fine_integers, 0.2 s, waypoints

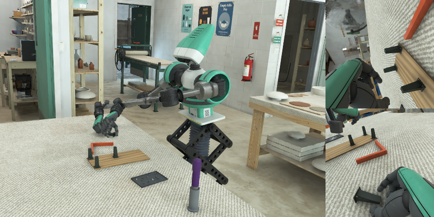R 539 -249 19, -41 58 -71, 81 58 0, 19, tips 15 24 125, 15 71 126, 6 43 74, -10 40 66, -21 39 60. L 623 75 123, -3 82 -58, -100 -2 2, 20, tips 15 -23 125, 15 -71 126, 6 -44 74, -10 -40 66, -21 -39 60. Base. Camera 1165 1543 686, -49 -84 -25, -87 49 5
53939,-24882,1852,-11009,-21360,-4547,1856,1534,2350,12454,1532,7081,12568,640,4331,7435,-959,4016,6571,-2144,3934,5978,62259,7501,12293,-16626,16430,8811,1958,1484,-2269,12465,1536,-7098,12565,579,-4355,7399,-953,-3985,6594,-2118,-3919,5981,0,0,0

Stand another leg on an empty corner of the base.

53876,-24838,1608,-11007,-21353,-4543,1839,1525,2372,12454,1522,7089,12566,635,4327,7439,-958,4016,6576,-2120,3928,5913,62262,7510,12289,-16620,16434,8811,1947,1497,-2243,12468,1488,-7104,12561,568,-4350,7402,-958,-3985,6607,-2100,-3917,5980,0,0,0
